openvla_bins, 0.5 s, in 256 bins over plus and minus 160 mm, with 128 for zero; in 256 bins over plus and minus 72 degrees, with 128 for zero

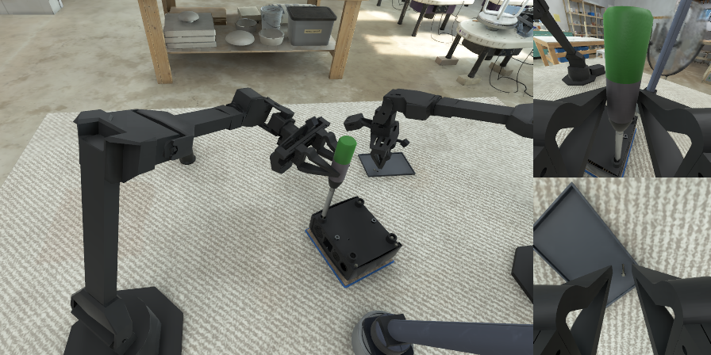R 333 -42 868, 11 74 67, -49 62 -61, 22. L 135 -17 559, 72 62 -31, -67 52 -54, 32. Camera 625, 5 -68 -73

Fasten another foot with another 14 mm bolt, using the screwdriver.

128 128 128 128 128 128 86 128 128 128 128 128 128 106
